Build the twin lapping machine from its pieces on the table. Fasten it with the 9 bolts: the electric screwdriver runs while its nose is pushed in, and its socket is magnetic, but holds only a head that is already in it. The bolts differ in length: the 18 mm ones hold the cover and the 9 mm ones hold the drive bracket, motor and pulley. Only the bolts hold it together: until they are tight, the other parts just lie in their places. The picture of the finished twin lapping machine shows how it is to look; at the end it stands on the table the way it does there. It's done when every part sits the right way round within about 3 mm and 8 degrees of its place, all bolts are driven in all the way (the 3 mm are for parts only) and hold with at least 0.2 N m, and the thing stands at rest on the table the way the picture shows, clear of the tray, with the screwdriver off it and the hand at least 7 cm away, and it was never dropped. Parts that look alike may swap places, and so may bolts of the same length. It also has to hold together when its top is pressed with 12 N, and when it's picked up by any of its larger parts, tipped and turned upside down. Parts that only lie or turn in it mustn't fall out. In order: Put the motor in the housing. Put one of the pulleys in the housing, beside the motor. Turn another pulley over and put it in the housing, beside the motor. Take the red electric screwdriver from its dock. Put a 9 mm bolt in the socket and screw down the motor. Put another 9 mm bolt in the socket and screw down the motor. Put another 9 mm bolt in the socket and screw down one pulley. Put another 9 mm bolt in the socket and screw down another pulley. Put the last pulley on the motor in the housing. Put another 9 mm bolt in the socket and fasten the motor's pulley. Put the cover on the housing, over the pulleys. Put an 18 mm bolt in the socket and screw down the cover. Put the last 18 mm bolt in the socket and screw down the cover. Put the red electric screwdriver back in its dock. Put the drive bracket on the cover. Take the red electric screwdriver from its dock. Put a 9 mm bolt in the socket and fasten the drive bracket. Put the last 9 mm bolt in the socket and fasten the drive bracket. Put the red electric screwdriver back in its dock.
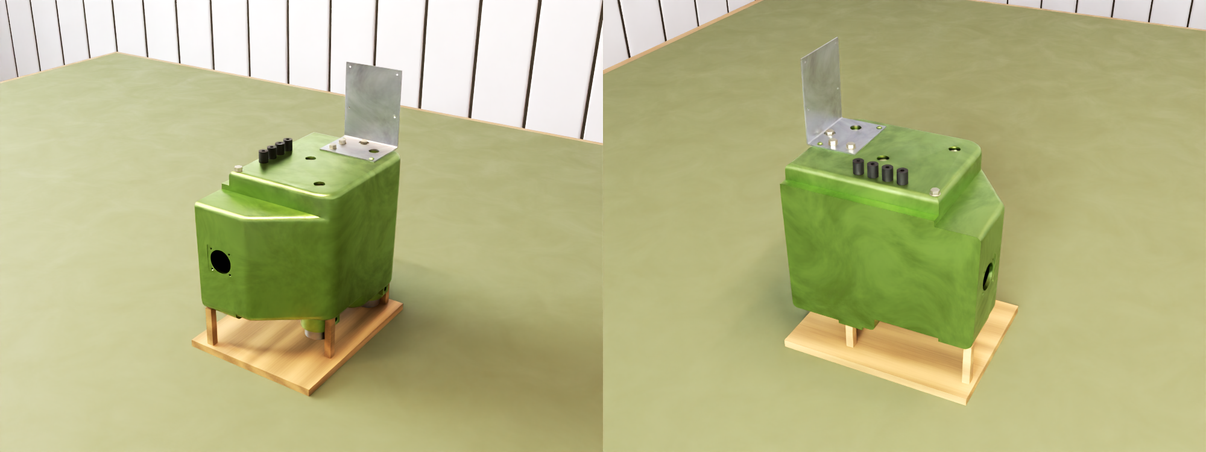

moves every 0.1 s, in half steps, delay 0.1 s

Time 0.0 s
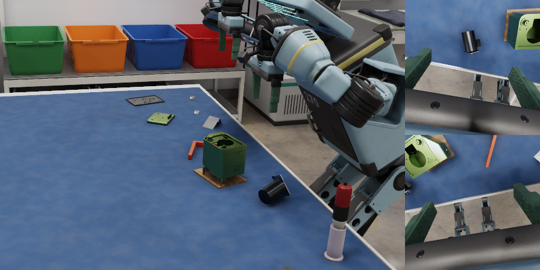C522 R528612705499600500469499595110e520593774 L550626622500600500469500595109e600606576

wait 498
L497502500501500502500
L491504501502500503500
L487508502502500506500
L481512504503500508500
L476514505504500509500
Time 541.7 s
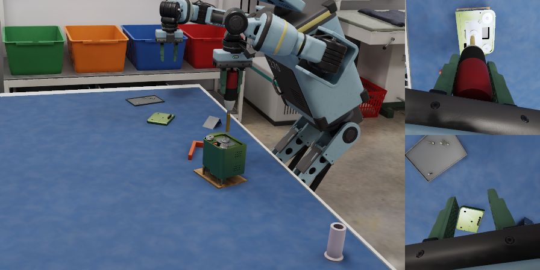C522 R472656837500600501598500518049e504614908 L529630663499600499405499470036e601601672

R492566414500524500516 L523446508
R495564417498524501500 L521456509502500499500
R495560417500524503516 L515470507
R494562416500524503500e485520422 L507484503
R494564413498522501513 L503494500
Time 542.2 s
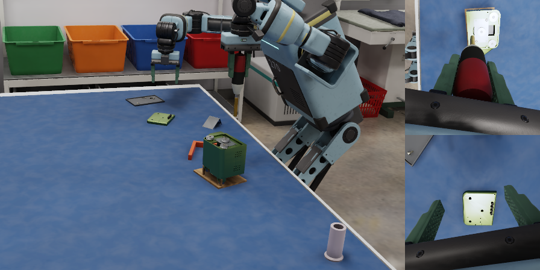C522 R470673813500600501600500496087e496621888 L534618665500600499405500470036e603597672

R494562416498522501500
R494562423500520500506
R496554439500516500500
R497548458498512501500
R498536477498508501500
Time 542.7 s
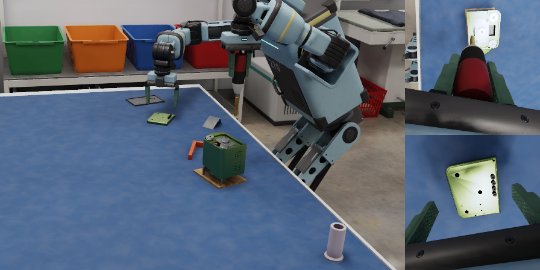C522 R469690793500600502597500477105e495629866 L534618665500600500405500470036e603597672

R500522490
R500510497
hold
hold
hold
hold
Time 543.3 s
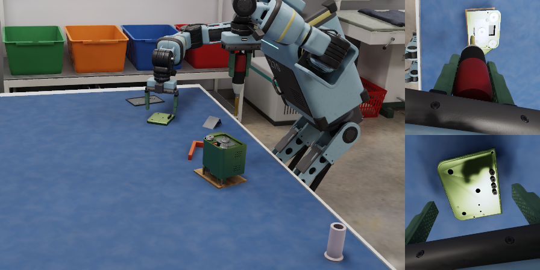C522 R469694791500600501597500475105e496632862 L534618665500600500405500470036e603597672

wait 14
R500502500
R500506500
R500510500
R500518500
R500526500
R501528502
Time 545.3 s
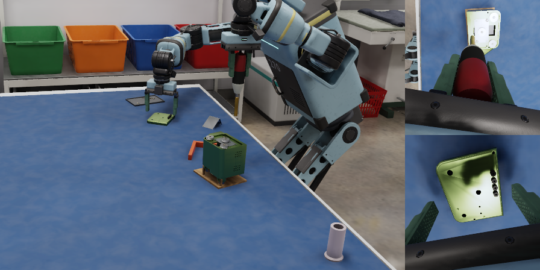C522 R469696791500600501597500475105e496633862 L534618665500600500405500470036e603597672

R501526502
R500520500
R500512500
R500506500
hold
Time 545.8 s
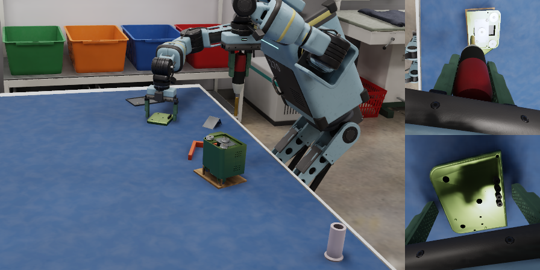C522 R469703791500600501597500475105e497636861 L534618665500600500405500470036e603597672

R500502500
R500500500500500500460
R500500500500500500460
R500500500500500500460
R500500500500500500490
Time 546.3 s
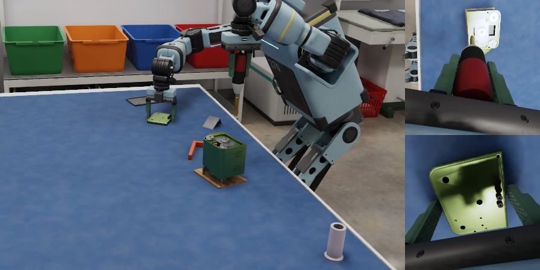C522 R469703791500600501597500475088e497636861 L534618665500600500405500470036e603597672

R500500500500500500490
R500500500500500500490
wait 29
R500496500
R500488500
R500478500
R502468499500498500500
R505460496500494500500
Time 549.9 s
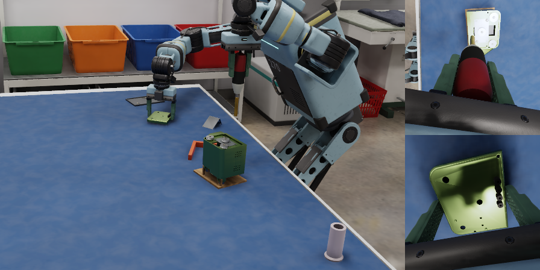C522 R469701791500600501597500475087e497635862 L534618665500600500405500470036e603597672

R508456494500488500500
R514452492500482500500
R520450490500474500500
R525450490500470500500
R527448486500466500500
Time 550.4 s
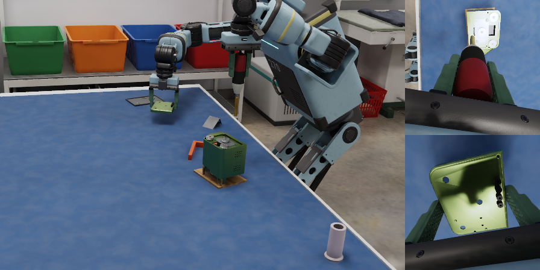C522 R472688789499600501599501490087e496629862 L534618665500600500405500470036e603597672

R527448486500464500500
R526448484500466500500
R528448485500466500500
R530448483500466500500
R528450485500466500500
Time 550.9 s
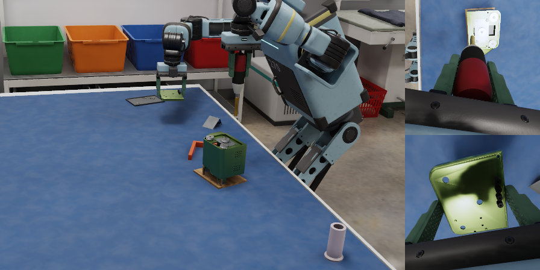C522 R479674785499600501597501523087e496622860 L534618665500600500405500470036e603597672

R528452487500466500500
R523454488500470500500
R522460489500474500500
R514472492500480500500
R508482497500488500500
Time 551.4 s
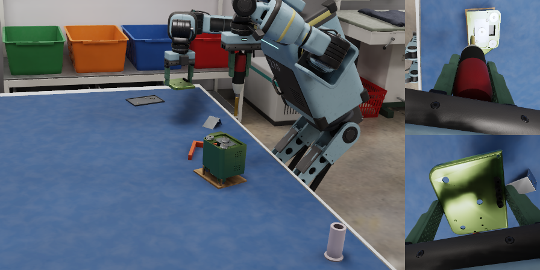C522 R486661781498600500586501551087e496615857 L534618665500600500405500470036e603597672

hold
R502496499
R500500500500500500500
R500500500
hold
hold
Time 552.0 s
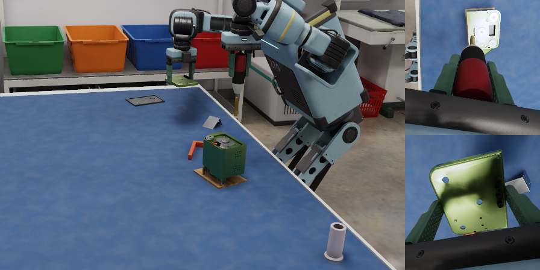C522 R487659780498600500583501555087e496614856 L534618665500600500405500470036e603597672

B500502500
B500504500
B500507500
B500510500
B500513500
B500515500
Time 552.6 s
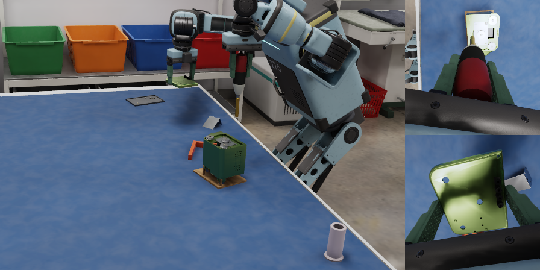C522 R488659778498600500583501555087e497614854 L535618662500600499405500470036e604597670

B500518500
B501520500
B501522500
B500525500
B500527500
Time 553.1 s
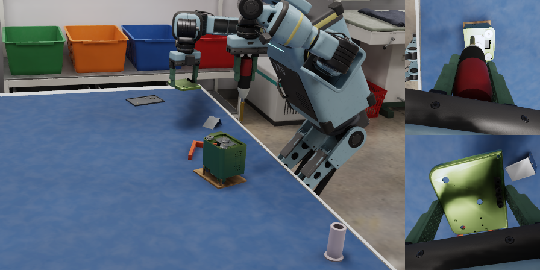C522 R491659768498600500583501555087e500614844 L538618652500600500405500470036e607597660

B500528500
B500530500
B501532500
B501534500
B500535501
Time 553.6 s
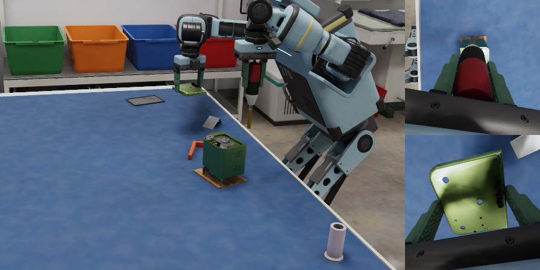C522 R496659752498600500583501555087e505614828 L543618637500600499405500470036e612597644

B500536501
B500537500
B501538500
B501538500
B501538500
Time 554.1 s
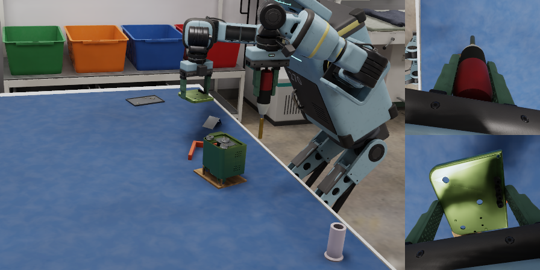C522 R502659735498600500583501555087e511614809 L549618619500600500405500470036e618597625

B500539500
B500539500
B500539500
B501539500
B501538500
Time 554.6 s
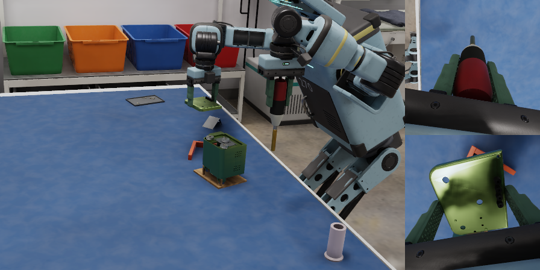C522 R509659712498600500583501555087e518614788 L556618597500600500405500470036e625597604

B500537500
B500536500
B501535500
B501534500
B500533500
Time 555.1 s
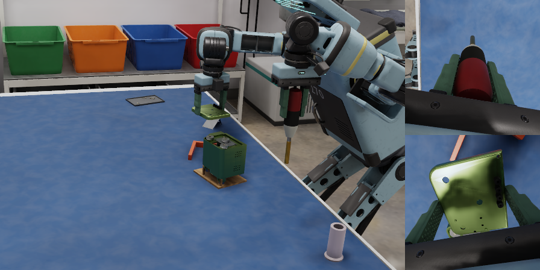C522 R515659692498600500583501555087e524614768 L562618577500600500405500470036e631597585

B500531500
B500529501
B500527501
B500525500
B501523500
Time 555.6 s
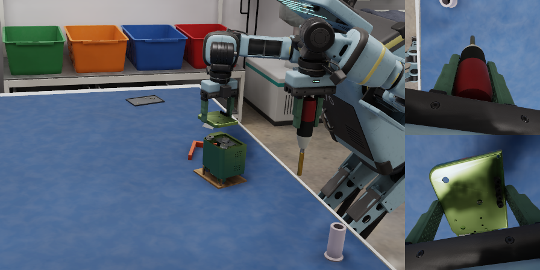C522 R520659676498600500583501556087e529614752 L568618561500600500405500470036e637597569

B501521500
B500519500
B500516500
R501498502 B500513500
B500511500
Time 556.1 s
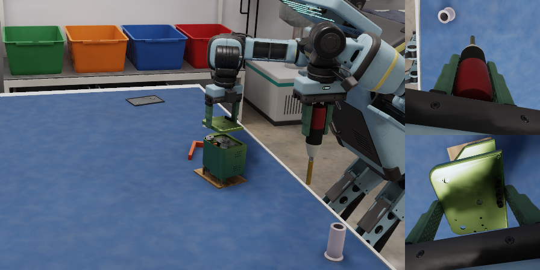C522 R524659665498600501583501556087e533614741 L571618550500600500405500470036e640597558

B500508500
B500505500
hold
hold
hold
